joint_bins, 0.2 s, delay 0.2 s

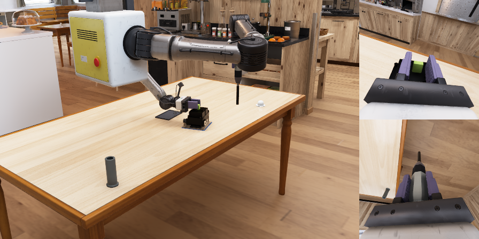R joints 80 67 -69 120 92 -102 -162, 431 -332 395, 0 0 -100, 57 -82 0, 30. L joints 63 27 -119 80 -108 -45 -4, 522 19 121, 42 -90 4, -91 -42 0, 32. Torso joints 421. Base. Camera -817 -1350 733, 62 70 -34, 74 -67 -3

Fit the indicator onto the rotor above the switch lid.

128 128 128 128 128 128 128 0 131 131 129 134 130 131 126 86 128 128 128 128
